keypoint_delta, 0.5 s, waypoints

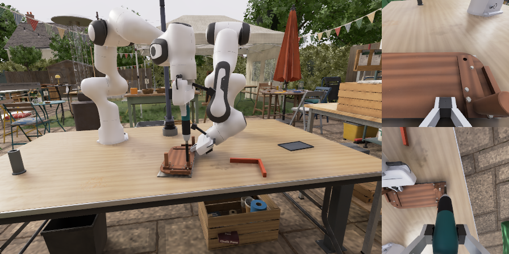R -23 121 699, 1 100 0, -17 0 -98, 31. L 0 346 916, -85 52 8, 10 1 99, 0. Camera 380, -1 25 97, 100 3 0

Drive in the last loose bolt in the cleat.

R500513500502501490498501511 L500505502501502504500502495
